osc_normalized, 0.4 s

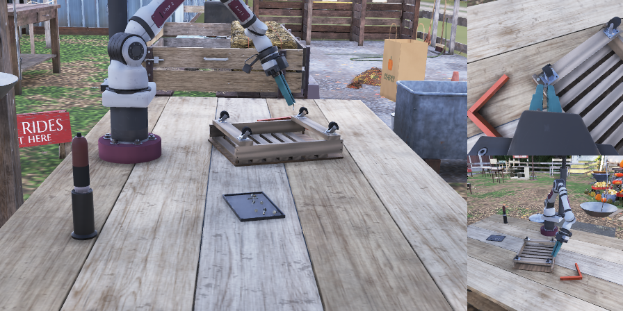R 458 242 111, 46 -22 -86, -41 -91 1, 6. Camera 271 -1607 475, 1 96 -28, 100 0 2

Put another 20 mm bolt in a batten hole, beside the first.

[0.001, 0.002, -0.047, 0.006, -0.001, -0.006, 0.91]
